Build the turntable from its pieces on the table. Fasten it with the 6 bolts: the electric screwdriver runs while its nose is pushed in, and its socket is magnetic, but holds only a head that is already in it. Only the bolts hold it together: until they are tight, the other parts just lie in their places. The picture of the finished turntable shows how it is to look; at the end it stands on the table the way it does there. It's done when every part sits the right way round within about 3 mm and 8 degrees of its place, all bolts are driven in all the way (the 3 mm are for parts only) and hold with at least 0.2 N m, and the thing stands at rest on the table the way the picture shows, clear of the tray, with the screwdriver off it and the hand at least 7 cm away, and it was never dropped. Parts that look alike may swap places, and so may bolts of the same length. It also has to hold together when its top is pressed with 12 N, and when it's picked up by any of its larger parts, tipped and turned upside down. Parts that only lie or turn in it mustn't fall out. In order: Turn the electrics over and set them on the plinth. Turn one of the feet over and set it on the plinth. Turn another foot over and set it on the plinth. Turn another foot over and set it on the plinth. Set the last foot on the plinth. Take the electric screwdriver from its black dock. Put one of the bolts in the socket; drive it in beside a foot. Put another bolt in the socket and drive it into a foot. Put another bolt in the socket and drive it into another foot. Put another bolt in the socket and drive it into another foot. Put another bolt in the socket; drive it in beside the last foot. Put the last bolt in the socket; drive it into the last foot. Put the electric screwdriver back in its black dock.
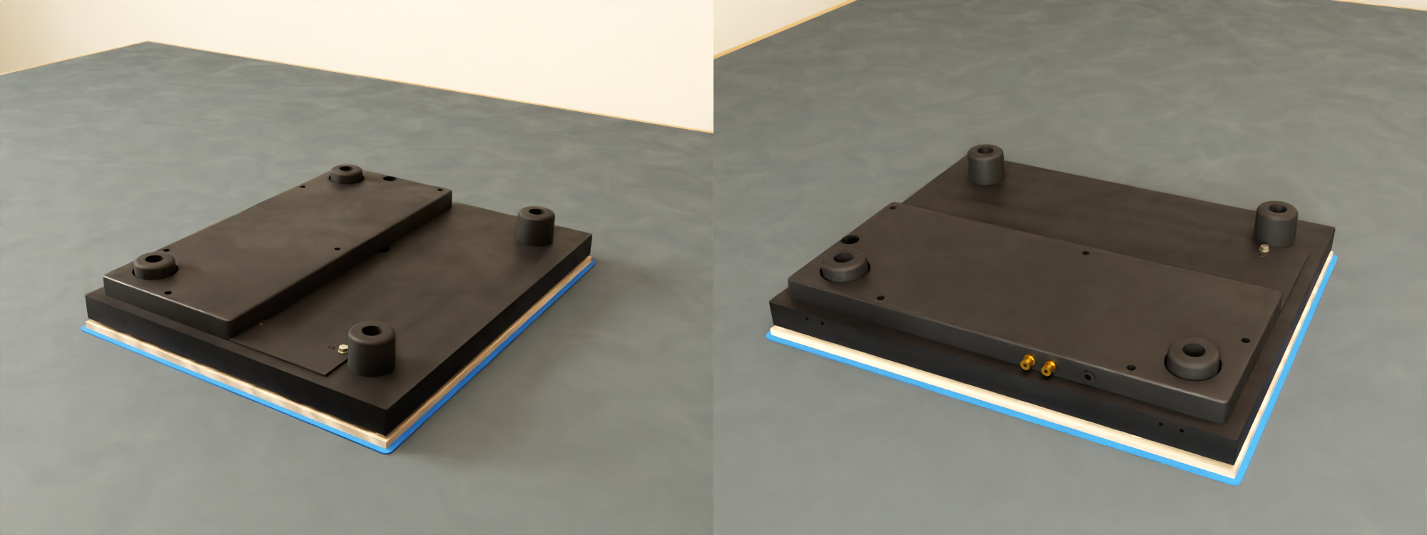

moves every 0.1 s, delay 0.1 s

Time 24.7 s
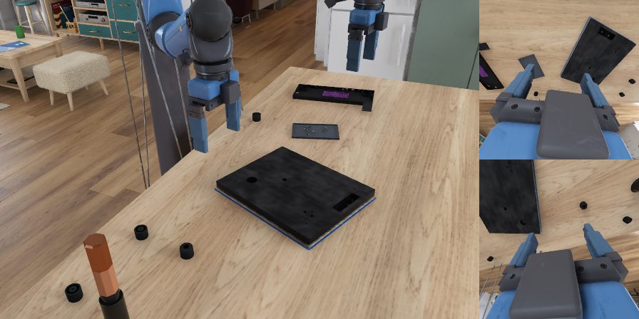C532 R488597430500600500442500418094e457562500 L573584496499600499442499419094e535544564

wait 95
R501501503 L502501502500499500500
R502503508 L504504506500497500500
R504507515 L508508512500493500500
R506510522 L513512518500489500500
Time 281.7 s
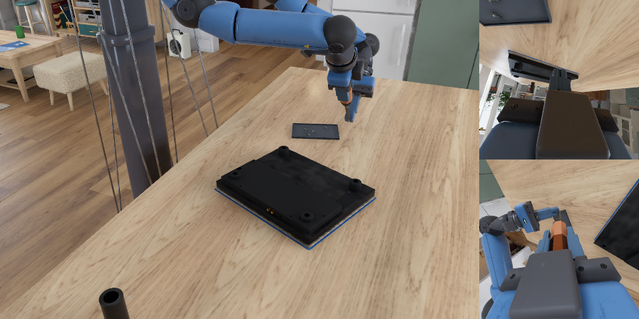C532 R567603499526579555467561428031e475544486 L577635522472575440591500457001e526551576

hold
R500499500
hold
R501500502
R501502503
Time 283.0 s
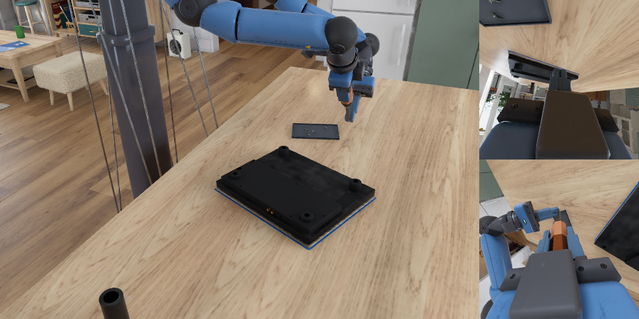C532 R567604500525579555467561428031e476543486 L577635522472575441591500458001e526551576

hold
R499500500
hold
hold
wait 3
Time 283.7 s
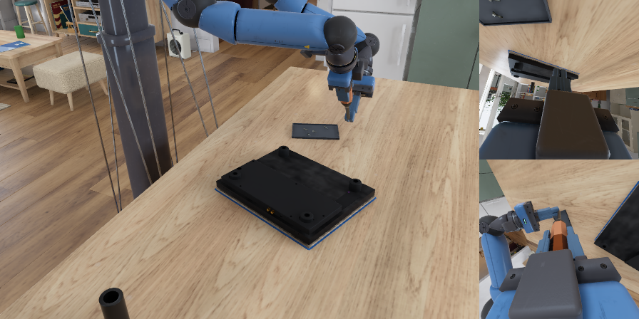C532 R567604500526579556467561428031e475543486 L577635522472575440590500457002e526551576

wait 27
L499499500499500500514
L499499500499500500508
hold
hold
hold
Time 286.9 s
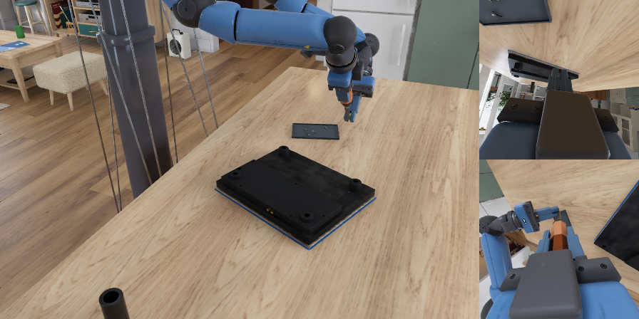C532 R567604500526579555467561428031e475543486 L577635521472575440590499457013e526551576

hold
L500500500
hold
hold
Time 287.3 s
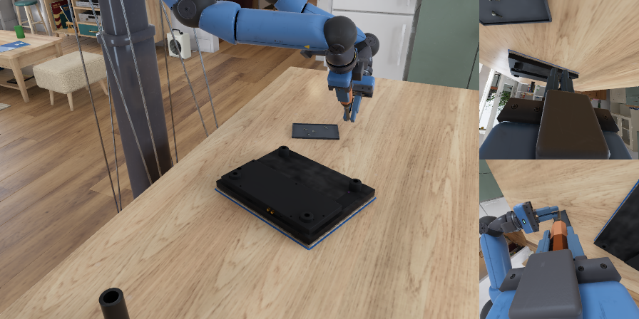C532 R567604500526580555467561428031e475543487 L577635522472575440591500457009e526551576

R499497499
R499495497
R497493496
R494491496499499500500
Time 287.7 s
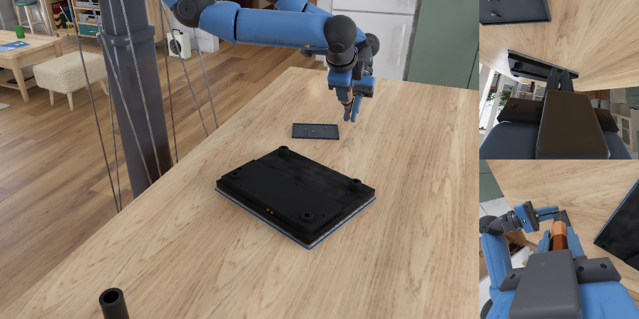C532 R567603499525580555467561428031e475543486 L577635521472575440590500457009e526550576

R488491496496497501500 L498502502501503498500
R483492497493496502500 L497504504502507494500
R477494500489494503500 L495506506502513490500
R472495503485492505500 L493508509503519487500
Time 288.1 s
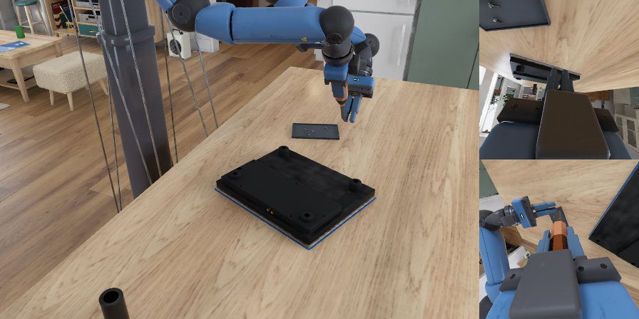C532 R562600497522583551468555423031e471546487 L576636522472577442588497453009e525551576

R466496505482491506500 L491509512504525483500
R461498506479491506500 L490510514505531480500
R459502505479492506500 L490511515506535479500
R459506504481493506500 L490510515507537480500
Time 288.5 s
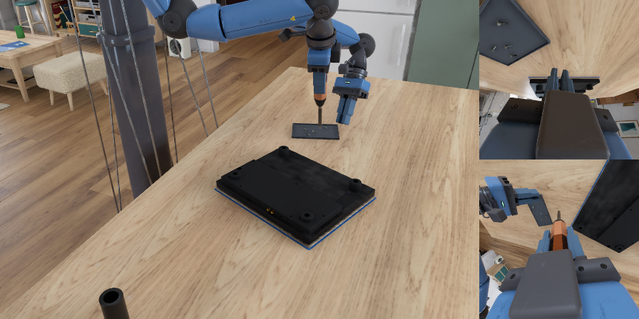C532 R548599499510596528476529408031e463552494 L573640527474586457562480424009e520554576

R462508503485495505500 L488509516507538481500
R467507503489497503500 L487508517508538482500
R476506503492498502500 L486508517509538484500
R484504502495498501500 L485508517509537486500
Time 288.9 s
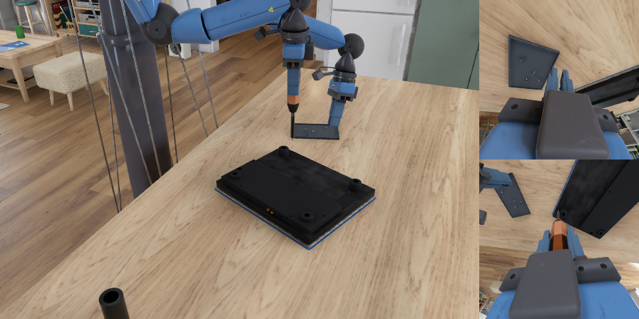C532 R532602501502600505482505402031e452557499 L568645534483596479503480402009e509558577

R492502501498499501500 L485508516508533488500
L487506513506527491500
L490505510505519494500
L493504507504512496500
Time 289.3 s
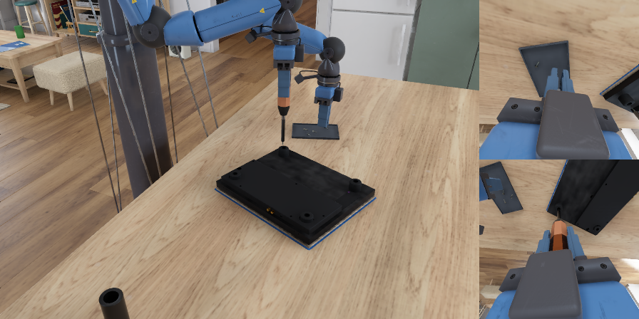C532 R527604501500600500483500401031e448558500 L561648541496600496453495412009e498561580

L496503503502506498500
L498501500500502499500
hold
hold
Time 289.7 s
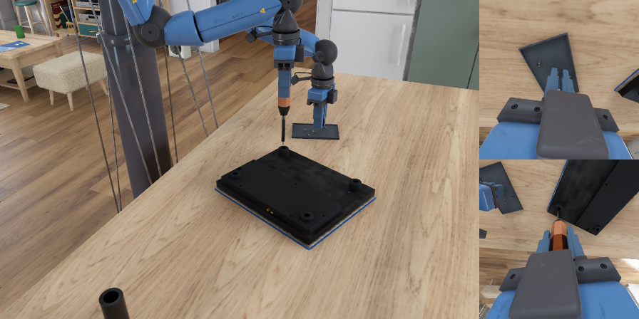C532 R528604501500600500483500401031e449558500 L559649543500600499442500418009e495561581

hold
hold
hold
hold
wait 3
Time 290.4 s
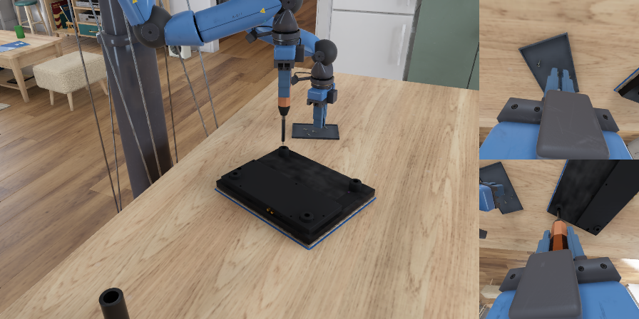C532 R528604501500600501483500401031e449558500 L559649543500600499443500418009e495561581

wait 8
R501499500
hold
R501498499
hold
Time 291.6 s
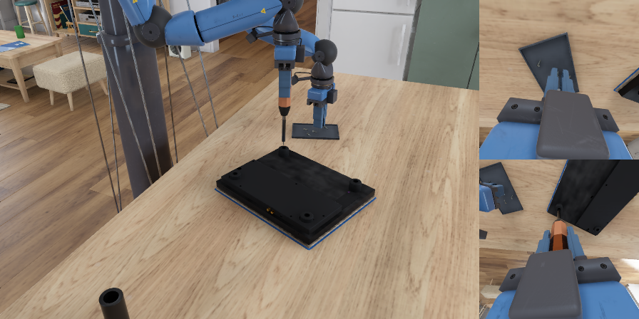C532 R528604501500600501483500401031e449558500 L559649543500600499443500418009e495561581

hold
hold
hold
hold
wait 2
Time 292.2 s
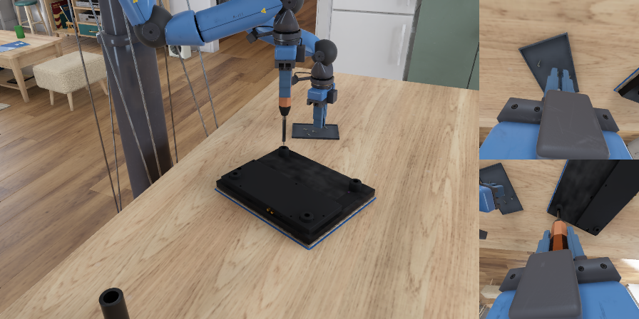C532 R528604501500600501483500401031e449558500 L559649543500600499443500418009e495561581

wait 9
R500501501
R500504501
R499506500
R499506500
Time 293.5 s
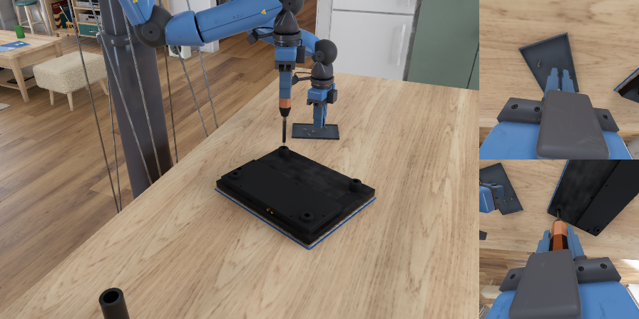C532 R528605501500600501483500401031e449558500 L559649543500600499443500418009e495561581

R500505500
R500505500
R500505500
R499505500
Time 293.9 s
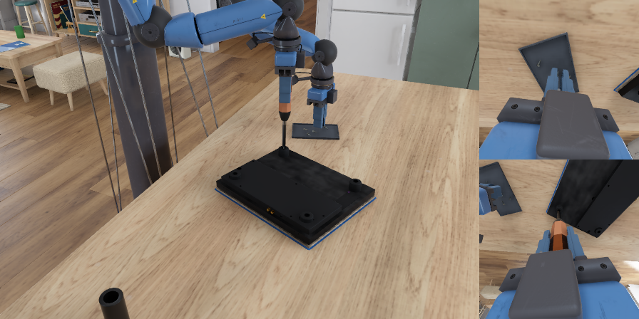C532 R528608501500600501483500401031e449558500 L559649543500600499443500418009e495561581

R499505501
R500505501
R500505500
R500505500
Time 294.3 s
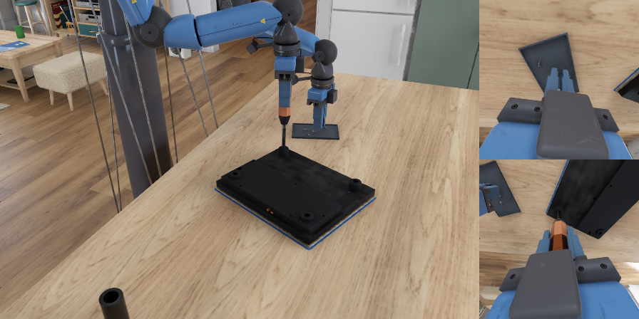C532 R528611501500600500483500401031e448558500 L559649543500600499443500418009e495561581

R500506500
R500505500
R499506500
R499507500
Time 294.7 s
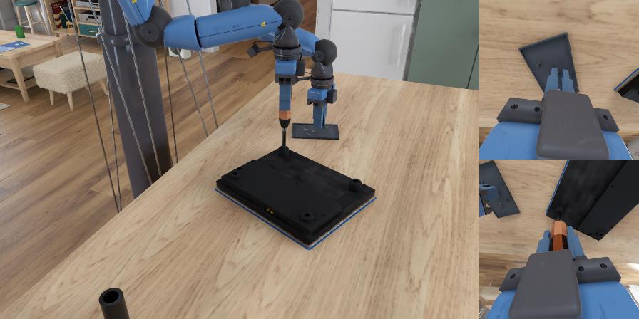C532 R528613501500600500483500401031e448558500 L559649543500600499443500418009e495561581

R500508500 L501500500
R500499499
hold
L500500499
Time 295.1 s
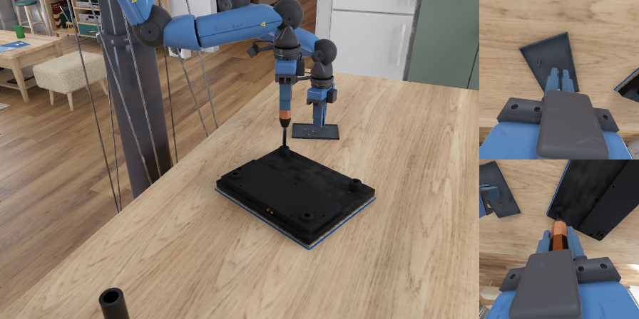C532 R528612501500600501483501401031e449558500 L559649543500600499443500418009e495561581

hold
hold
hold
hold
